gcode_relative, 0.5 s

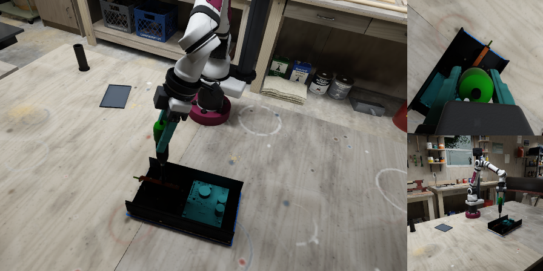R 414 10 1000, 19 -26 -95, -81 -59 0, 37. Camera 760 214 1432, -67 -20 -72, -36 93 8

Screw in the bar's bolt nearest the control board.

G91 G1 X-0.3 Y-3.1 Z0.1 A0.0 B0.0 C0.0 S20.3
